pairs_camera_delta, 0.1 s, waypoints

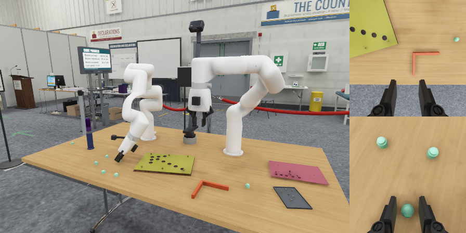R -328 240 1253, -56 79 25, 12 -23 97, 34. L 114 20 972, 1 97 23, 89 10 -44, 34. Camera 547, -1 -97 -23

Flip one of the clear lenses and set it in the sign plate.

R: position x=+1 y=+0 z=+1 rotation rx=+0.4 ry=-0.3 rz=-0.2 grip=-24 | L: position x=+0 y=+0 z=+0
